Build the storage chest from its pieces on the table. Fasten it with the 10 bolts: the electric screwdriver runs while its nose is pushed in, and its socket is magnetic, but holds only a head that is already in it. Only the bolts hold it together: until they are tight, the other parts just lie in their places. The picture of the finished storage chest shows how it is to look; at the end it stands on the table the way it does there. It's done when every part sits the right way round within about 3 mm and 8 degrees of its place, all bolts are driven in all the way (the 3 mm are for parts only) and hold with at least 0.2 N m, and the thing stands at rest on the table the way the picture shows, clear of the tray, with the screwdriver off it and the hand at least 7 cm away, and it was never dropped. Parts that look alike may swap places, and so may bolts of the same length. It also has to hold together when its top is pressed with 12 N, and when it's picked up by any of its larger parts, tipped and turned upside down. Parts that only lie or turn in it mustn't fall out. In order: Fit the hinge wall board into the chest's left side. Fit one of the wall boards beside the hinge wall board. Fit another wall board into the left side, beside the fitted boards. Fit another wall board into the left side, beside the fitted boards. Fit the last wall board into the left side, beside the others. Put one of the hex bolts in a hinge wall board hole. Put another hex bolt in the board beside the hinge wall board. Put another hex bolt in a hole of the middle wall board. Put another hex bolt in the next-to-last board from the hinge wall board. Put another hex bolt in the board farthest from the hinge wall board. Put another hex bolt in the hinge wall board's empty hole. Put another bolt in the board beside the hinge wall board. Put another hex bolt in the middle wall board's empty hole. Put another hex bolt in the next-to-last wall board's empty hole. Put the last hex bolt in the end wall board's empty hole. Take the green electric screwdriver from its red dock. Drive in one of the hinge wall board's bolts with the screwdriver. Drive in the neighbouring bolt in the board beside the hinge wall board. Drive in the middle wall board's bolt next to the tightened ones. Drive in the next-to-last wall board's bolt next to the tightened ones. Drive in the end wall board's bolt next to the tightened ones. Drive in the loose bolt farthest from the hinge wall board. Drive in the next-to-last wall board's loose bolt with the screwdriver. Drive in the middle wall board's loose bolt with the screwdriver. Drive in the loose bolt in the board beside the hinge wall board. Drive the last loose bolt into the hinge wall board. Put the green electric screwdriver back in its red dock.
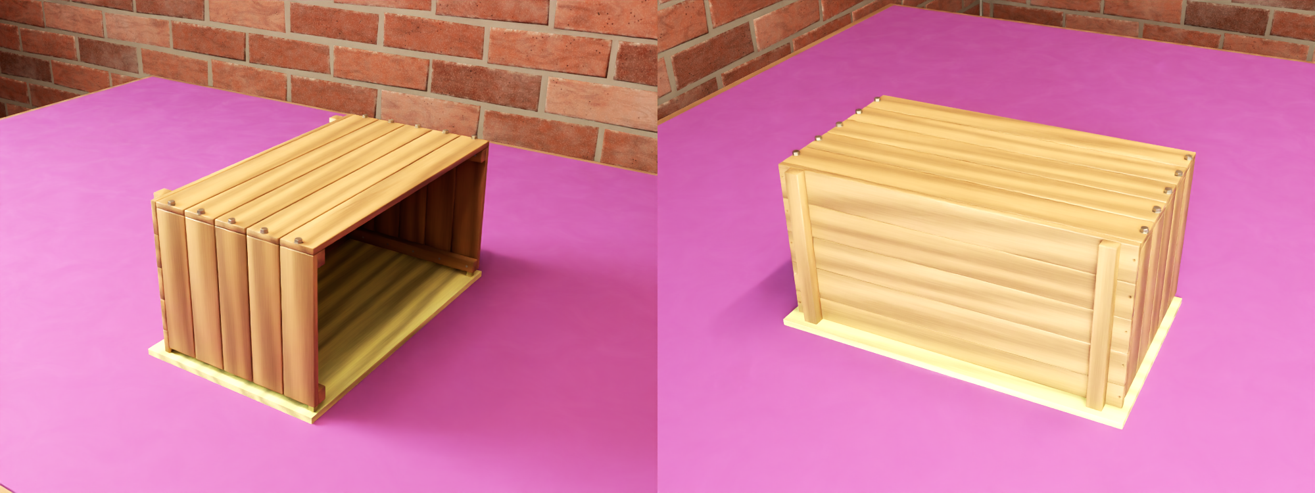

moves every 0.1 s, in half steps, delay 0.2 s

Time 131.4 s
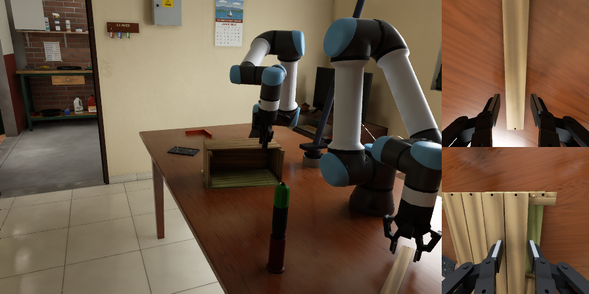C519 R545603558497598522516522404038 L626638429500600500423500564046

R500498500
hold
R499500502
hold
hold
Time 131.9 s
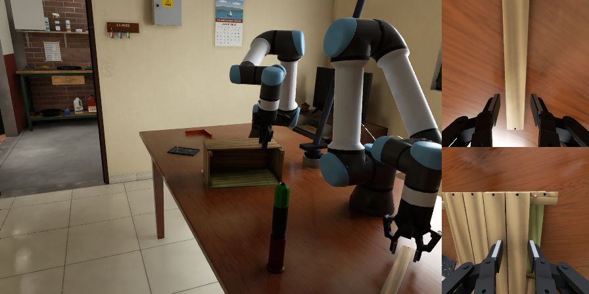C519 R545603559497598522516522404038 L626638429500600500423500564046

hold
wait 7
R500500503
hold
hold
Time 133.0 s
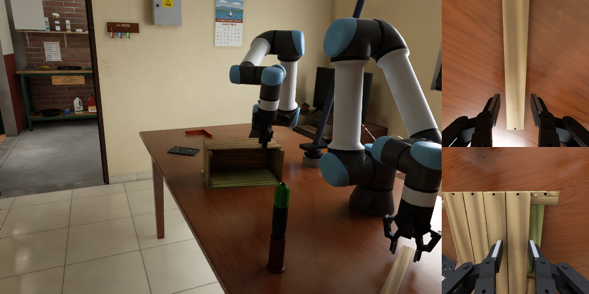C519 R544603559497598521516522404038 L626638429500600500423500564046

hold
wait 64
L498504499
L497508497
L497510497
